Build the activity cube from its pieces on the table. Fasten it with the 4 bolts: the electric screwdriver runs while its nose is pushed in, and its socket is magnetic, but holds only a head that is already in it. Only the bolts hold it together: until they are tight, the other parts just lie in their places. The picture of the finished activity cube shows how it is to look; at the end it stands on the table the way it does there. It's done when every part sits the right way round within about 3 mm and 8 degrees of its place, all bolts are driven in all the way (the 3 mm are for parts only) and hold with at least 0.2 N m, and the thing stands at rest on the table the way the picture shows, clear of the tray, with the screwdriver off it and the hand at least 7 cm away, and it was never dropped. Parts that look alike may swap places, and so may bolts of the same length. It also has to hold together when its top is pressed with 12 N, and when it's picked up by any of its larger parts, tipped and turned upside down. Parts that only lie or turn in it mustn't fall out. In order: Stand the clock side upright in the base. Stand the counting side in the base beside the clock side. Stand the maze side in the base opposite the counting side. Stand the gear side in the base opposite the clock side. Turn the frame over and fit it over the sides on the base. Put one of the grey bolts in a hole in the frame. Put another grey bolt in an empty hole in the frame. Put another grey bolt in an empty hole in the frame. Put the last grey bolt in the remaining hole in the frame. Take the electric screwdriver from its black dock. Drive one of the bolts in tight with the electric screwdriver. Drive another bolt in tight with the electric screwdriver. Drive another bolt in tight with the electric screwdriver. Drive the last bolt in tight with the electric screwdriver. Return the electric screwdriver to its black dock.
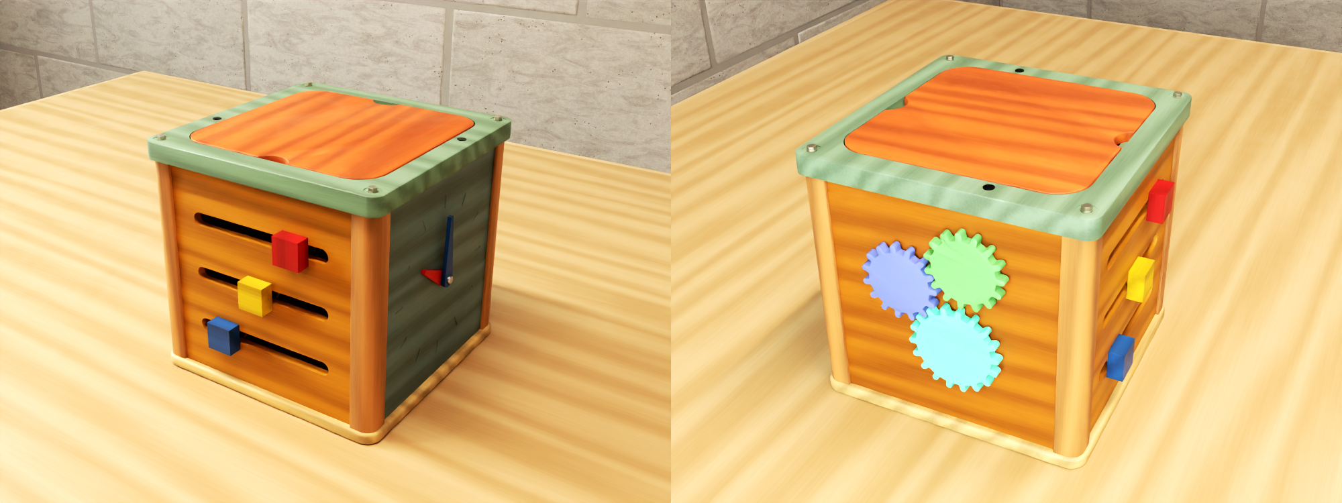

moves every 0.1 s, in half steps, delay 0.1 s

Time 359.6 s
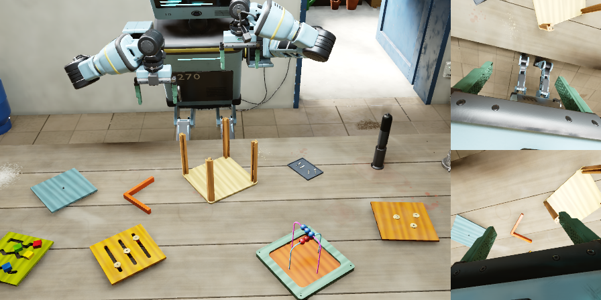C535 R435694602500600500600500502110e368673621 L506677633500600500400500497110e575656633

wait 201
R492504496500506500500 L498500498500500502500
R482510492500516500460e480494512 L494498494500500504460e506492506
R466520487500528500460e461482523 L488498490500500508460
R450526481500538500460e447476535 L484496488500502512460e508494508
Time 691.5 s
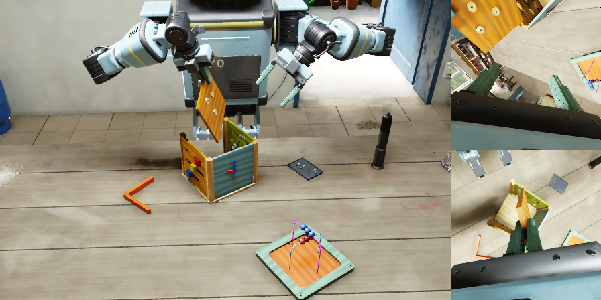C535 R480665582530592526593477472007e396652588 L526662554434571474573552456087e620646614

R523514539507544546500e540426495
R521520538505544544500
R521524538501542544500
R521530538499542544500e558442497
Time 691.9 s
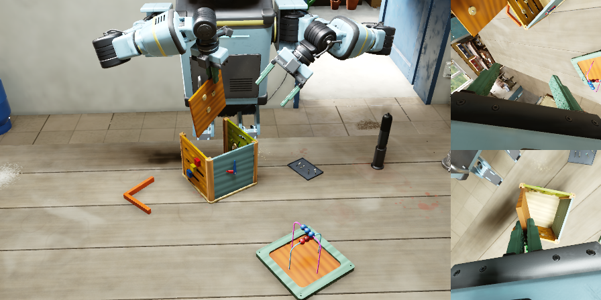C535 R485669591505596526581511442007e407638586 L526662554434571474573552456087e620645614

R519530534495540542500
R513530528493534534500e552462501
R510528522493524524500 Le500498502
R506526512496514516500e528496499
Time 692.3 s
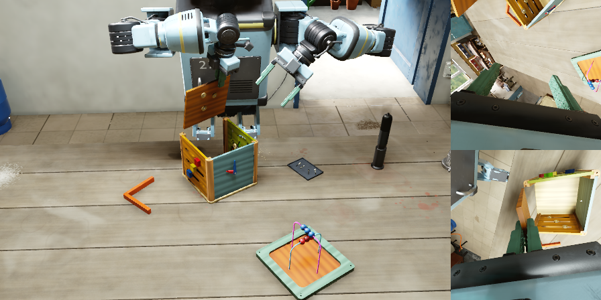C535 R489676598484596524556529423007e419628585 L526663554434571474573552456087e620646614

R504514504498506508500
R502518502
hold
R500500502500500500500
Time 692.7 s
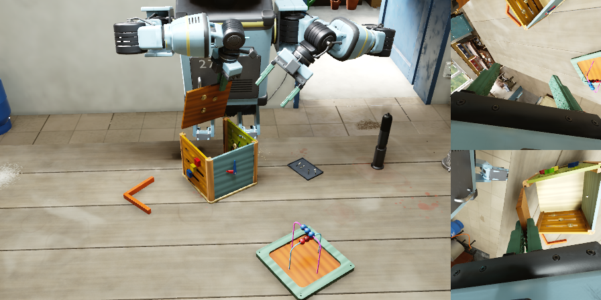C535 R489680599480595524551531420007e423628585 L526662554434571474573552456087e620646614

hold
hold
R500498498
hold
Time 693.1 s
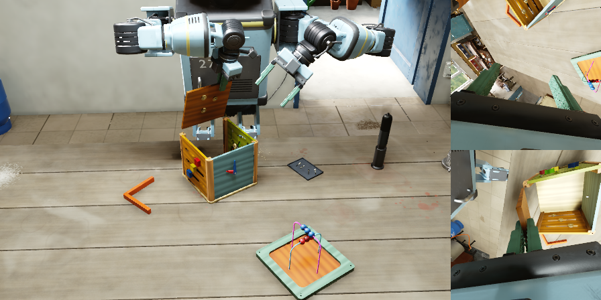C535 R489680599480595524551531420007e423628585 L526662554434571474573552456087e620646614

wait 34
R500500500
R500502500
R502504498
R502508496
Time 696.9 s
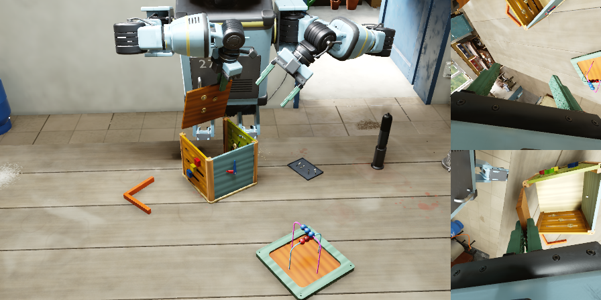C535 R489680599480595524551531420007e423628585 L526662554434571474573552456087e620646614

R502508496500502502500
R500508498
R500508500
R500508500
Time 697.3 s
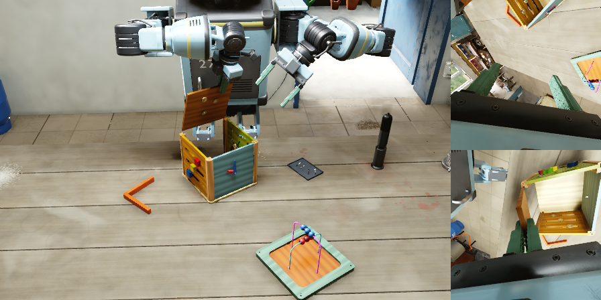C535 R490682599480595524550531419007e423629585 L526662554434571474573552456087e620646614

R502506500
R502506500
R500504500
R500500500
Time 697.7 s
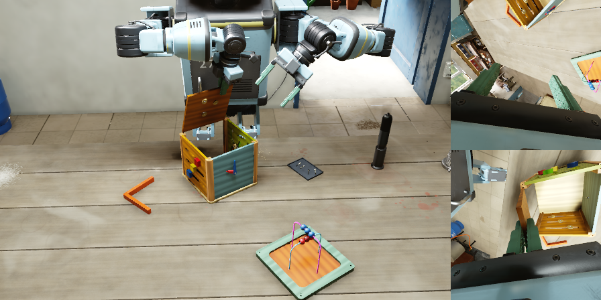C535 R490683599480595524550531419007e424630584 L526662554434571474573552456087e620646614

hold
hold
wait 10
R502500502
R502500504
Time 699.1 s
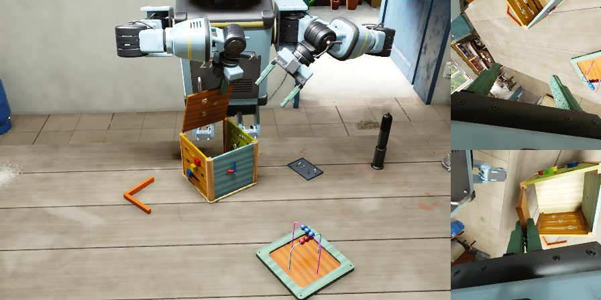C535 R490683599480595524550531419007e424630584 L526662554434571474573552456087e620646614

R502500504
R502502502
R502502500500502500500
R500502498500504498500
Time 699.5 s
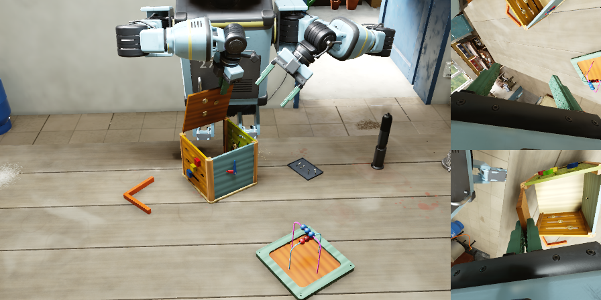C535 R490683599480595524550531419007e424630584 L526662554434571474573552456087e620646614

R500504496
R498504496500502498500
R498504496500502498500
R496502496500502498500
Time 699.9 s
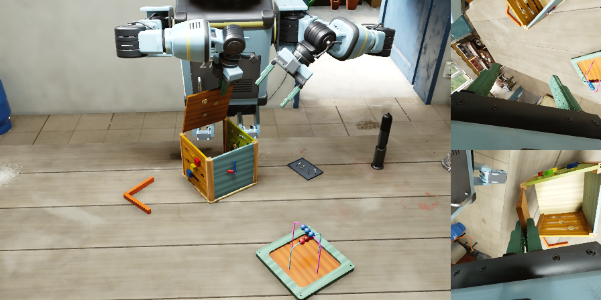C535 R490683598482595526549531419007e423631584 L526662554434571474573552456087e620646614

R498502496500500498500
R498502498500498498500
R500500498500496498500
R500500498498496498500
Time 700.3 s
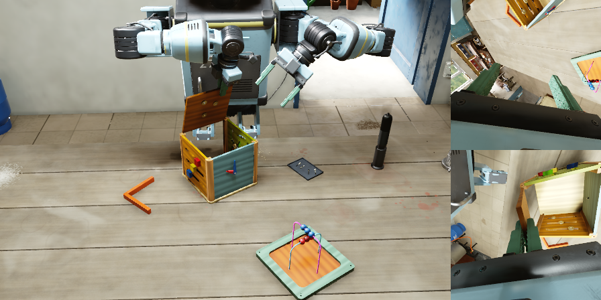C535 R490684598482595526550532419007e422632584 L526662554434571474573552456087e620646614

R500500500498496498500
R498500504494498496500
R496498506492500494500
R496500508492500494500
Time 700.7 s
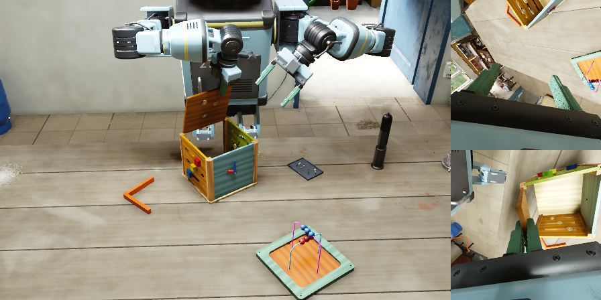C535 R489684599484596524552529420007e421631584 L526662554434571474573552456087e620646614

R498500508494500496500
R498500508494500496500
R496500508492500496500
R496500508492500494500
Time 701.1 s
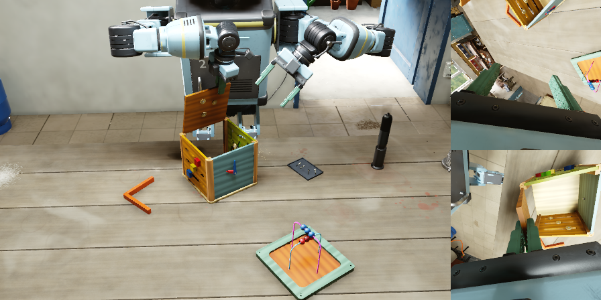C535 R488683600486597519553524418007e419630585 L526662554434571474573552456087e620646614

R494500508492500494500
R496500508494500496500
R496502506494500496500
R496502508494500496500
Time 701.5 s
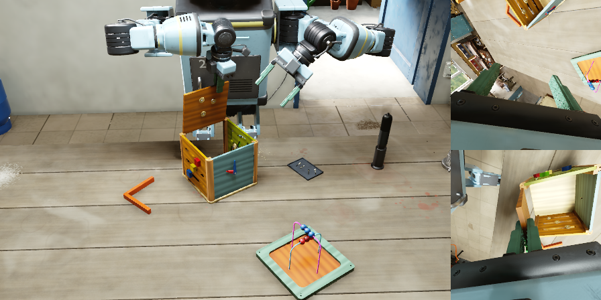C535 R487683602490598514553518417007e416629586 L526662554434571474573552456087e620646614

R496502508494500496500
R494502508494500496500
R494504508494500496500
R494504508494500496500
